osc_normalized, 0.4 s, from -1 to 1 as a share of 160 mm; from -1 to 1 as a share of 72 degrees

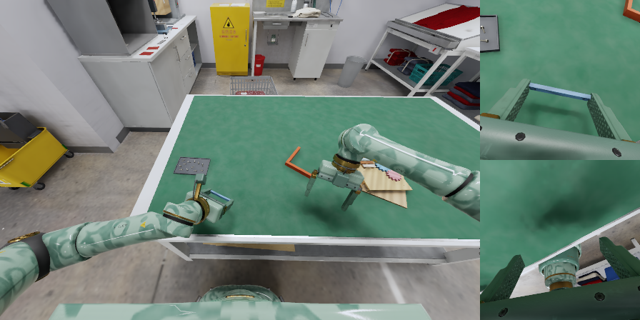R 399 -283 92, -39 19 -90, -43 -90 0, 107. L 418 73 68, 63 -33 -70, -46 -89 0, 82. Base. Head 0 50. Camera 155 0 580, 65 0 -76, 0 -100 0

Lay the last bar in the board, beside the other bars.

[0.000, 0.000, 0.000, 0.000, 0.000, 0.000, -0.94, 0.004, 0.010, 0.085, 0.000, 0.000, 0.000, -0.31, 0.000, 0.000, 0.000, 0.000, 0.000]
